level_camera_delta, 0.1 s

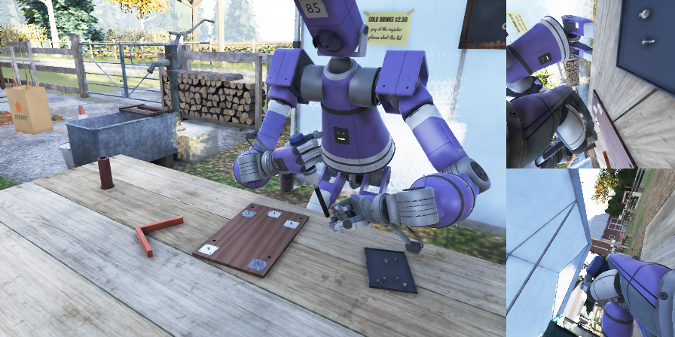R 167 210 751, 91 -42 3, 0 -9 -100, 0, tips 35 64 103, 20 38 68, 5 37 67, -9 34 61. L 179 421 736, -87 47 15, -22 -9 -97, 0, tips 19 -41 106, 19 -54 107, 7 -44 64, -10 -42 57. Base. Camera 498, 0 35 94, 100 0 0

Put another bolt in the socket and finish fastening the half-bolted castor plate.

R500499500500500501500t499502499i501506490m500507492r499510492 L499496499t501497499i501503498m500500500r500501501 B500500500
